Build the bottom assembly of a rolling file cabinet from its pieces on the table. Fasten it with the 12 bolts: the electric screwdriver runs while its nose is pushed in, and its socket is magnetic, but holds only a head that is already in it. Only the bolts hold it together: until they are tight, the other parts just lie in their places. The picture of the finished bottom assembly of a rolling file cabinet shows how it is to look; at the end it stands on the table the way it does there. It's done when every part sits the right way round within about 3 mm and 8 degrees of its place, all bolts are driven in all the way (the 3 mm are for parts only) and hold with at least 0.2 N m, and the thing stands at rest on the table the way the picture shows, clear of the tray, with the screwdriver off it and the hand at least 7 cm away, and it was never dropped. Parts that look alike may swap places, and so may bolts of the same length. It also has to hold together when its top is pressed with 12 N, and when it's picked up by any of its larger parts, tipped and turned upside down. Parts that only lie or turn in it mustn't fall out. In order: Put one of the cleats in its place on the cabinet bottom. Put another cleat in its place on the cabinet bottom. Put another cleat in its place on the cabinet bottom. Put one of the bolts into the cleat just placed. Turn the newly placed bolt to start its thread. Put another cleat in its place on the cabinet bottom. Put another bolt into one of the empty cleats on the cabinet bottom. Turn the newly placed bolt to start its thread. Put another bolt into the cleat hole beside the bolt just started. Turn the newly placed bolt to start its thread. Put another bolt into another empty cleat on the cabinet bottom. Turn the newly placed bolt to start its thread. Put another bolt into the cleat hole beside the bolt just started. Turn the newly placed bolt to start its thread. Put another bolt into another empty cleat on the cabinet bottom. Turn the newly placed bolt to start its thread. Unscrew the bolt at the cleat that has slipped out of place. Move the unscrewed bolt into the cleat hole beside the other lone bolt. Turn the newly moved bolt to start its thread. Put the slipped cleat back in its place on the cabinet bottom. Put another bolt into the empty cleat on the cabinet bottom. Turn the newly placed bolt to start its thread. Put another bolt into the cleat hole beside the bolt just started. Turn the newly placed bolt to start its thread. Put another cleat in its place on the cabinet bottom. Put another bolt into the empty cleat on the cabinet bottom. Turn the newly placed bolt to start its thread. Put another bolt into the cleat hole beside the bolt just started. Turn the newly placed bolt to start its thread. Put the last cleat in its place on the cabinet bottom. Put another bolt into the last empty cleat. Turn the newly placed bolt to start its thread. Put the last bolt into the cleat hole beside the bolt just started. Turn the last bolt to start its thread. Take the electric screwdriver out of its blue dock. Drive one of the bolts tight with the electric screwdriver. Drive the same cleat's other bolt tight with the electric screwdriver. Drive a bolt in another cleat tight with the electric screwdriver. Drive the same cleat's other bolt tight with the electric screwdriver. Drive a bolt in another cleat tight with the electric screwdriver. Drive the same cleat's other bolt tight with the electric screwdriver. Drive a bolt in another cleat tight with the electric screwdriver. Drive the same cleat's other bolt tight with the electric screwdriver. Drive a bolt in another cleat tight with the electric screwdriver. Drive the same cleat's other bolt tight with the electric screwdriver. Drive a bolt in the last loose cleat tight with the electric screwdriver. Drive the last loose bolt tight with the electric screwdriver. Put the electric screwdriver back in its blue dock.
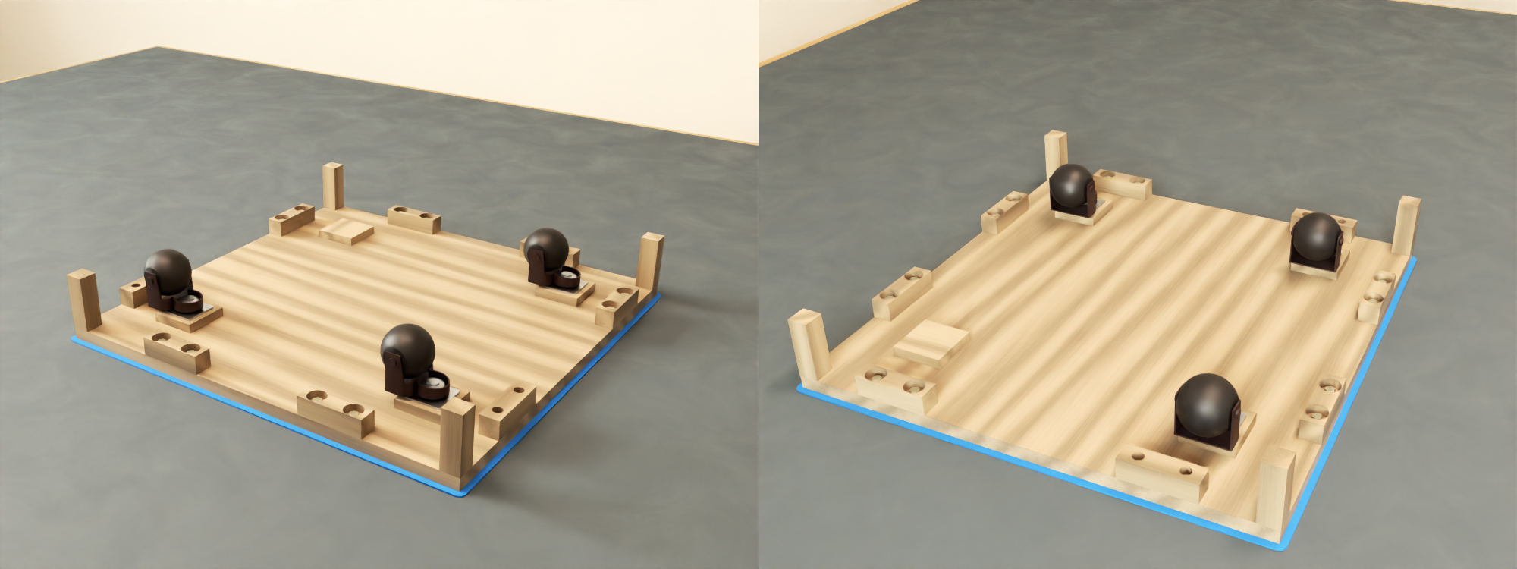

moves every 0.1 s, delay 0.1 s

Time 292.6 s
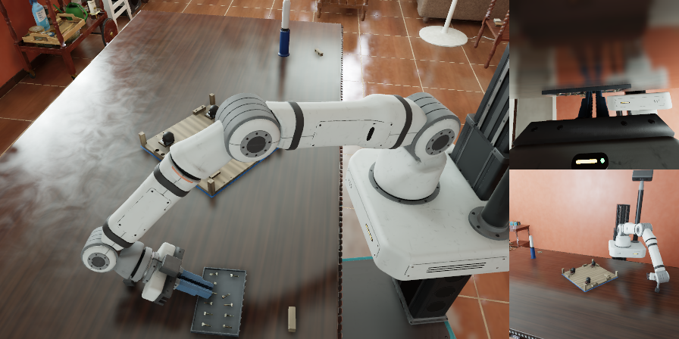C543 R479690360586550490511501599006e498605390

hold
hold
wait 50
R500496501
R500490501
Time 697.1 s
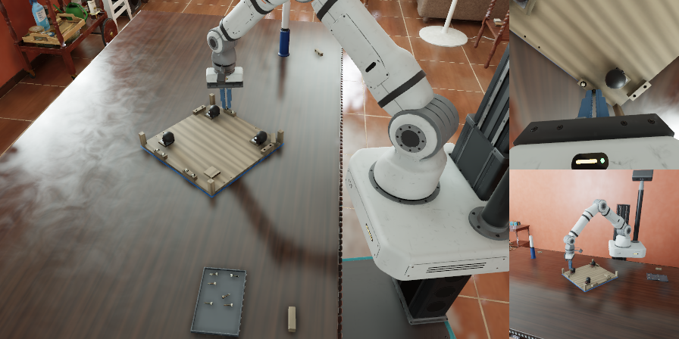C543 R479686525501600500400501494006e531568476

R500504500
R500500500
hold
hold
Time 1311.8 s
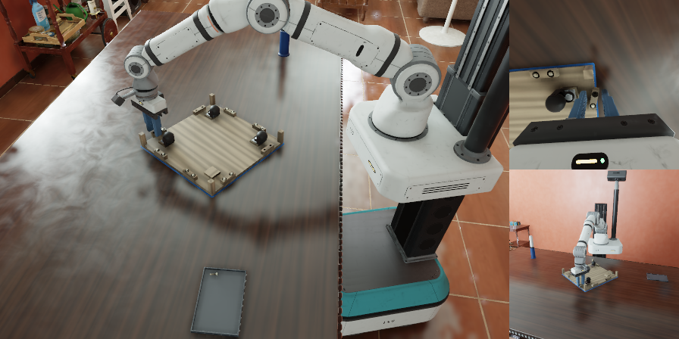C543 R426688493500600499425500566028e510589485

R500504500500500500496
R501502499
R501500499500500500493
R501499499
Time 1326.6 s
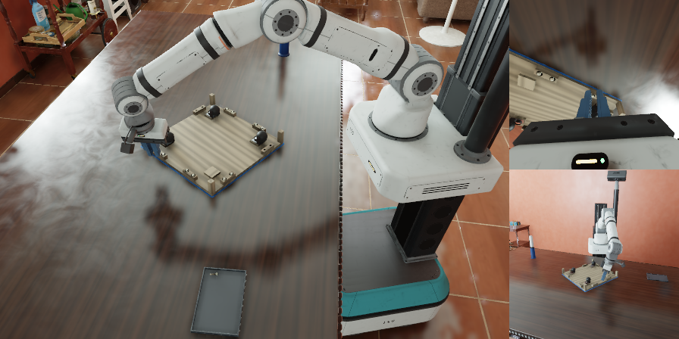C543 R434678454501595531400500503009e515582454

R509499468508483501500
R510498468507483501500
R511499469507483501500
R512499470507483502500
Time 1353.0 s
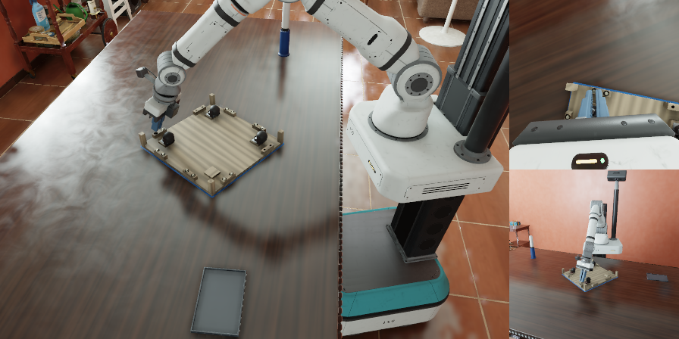C543 R428683491465593514544503590006e520569480

R500506500
R500505501
R500504500500499501500
R500504500
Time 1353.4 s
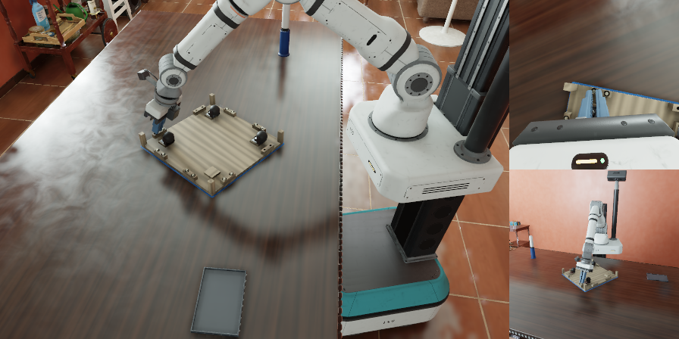C543 R428685491464592512543505590006e520570481

R500503500
hold
R501501500
hold
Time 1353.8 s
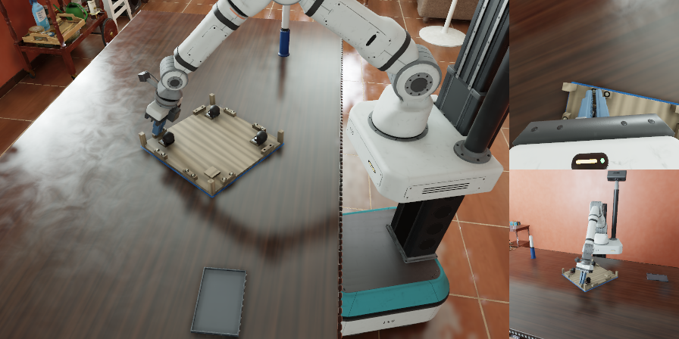C543 R428686491463592512543505590006e519571481

hold
R500500500
R500501499
hold
R500501500
hold
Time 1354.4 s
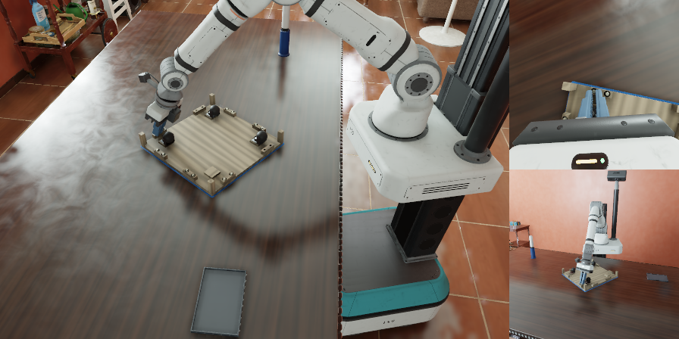C543 R428687491463592512543505590006e519571481

hold
R500500500
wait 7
R500500500500500500507
hold
hold
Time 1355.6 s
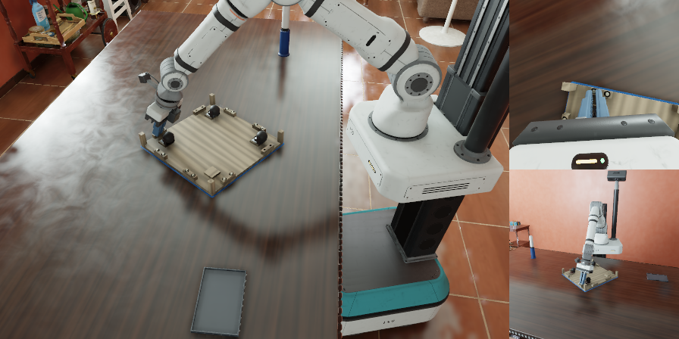C543 R428687491463592512543505590007e519571481

hold
hold
hold
hold
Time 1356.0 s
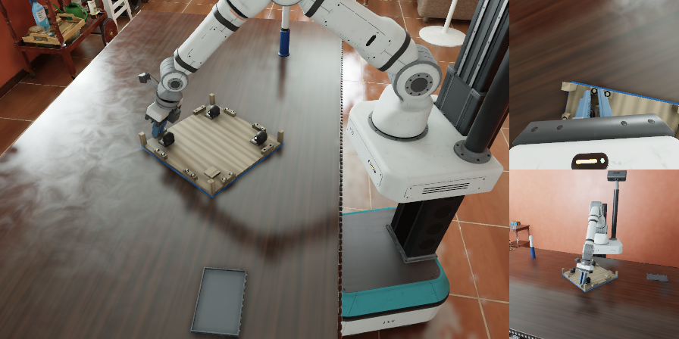C543 R428687491463592512543505590013e519571481

hold
hold
hold
hold
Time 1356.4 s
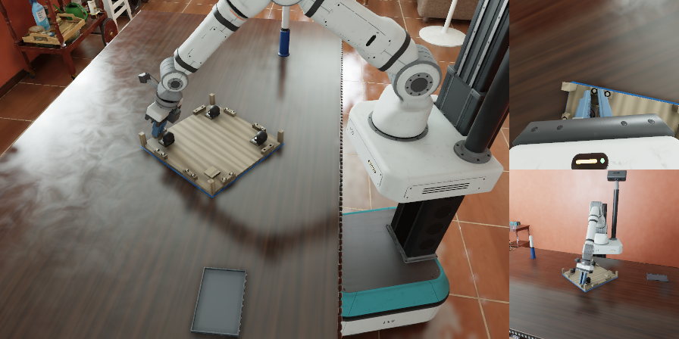C543 R428687491463592512543505590013e519571481

hold
hold
hold
hold
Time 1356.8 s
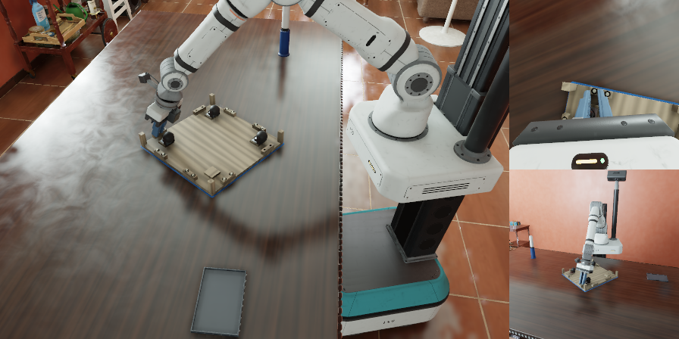C543 R428687491463592512543505590013e519571481

hold
hold
hold
hold
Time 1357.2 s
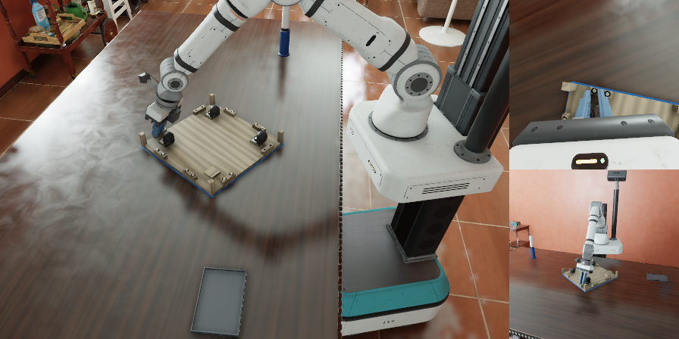C543 R428687491463592512543505590013e519571481

hold
hold
hold
hold
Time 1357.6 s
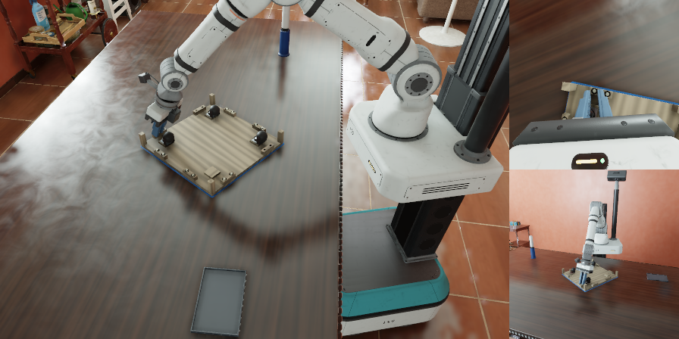C543 R428687491463592512543505590013e519571481

hold
hold
hold
hold
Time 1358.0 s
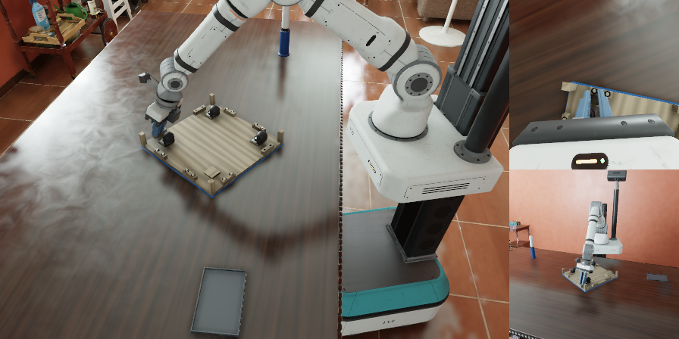C543 R428687491463592512543505590013e519571481

hold
R500499500500500500503
R500498500
R500496500499499499500
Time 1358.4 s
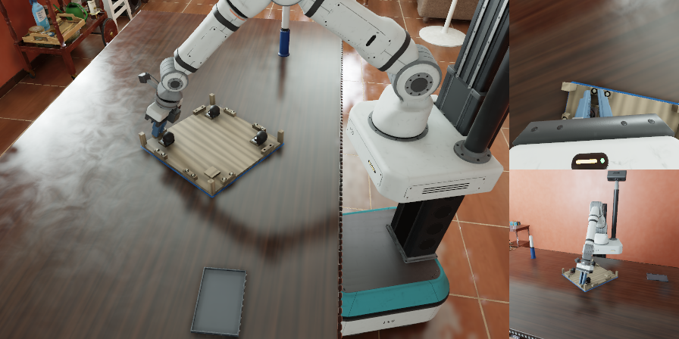C543 R428687491463592512543505590016e519571481

R500496501499497497500
R499497501499495495500
R499499500498492493500
R499500500498490492500
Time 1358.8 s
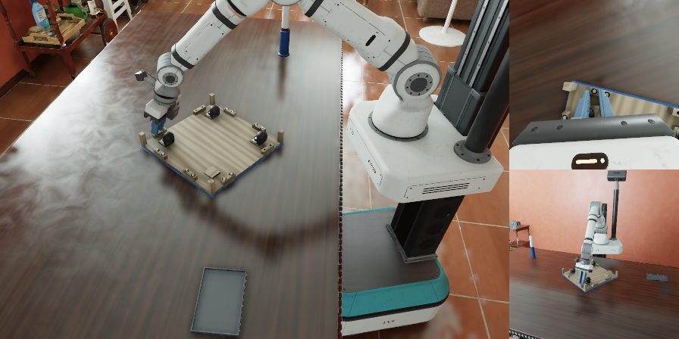C543 R428686491468594509538504592016e519571482

R500500501498489490500
R499500500498488489500
R499500500498488489500
R499499501499488490500
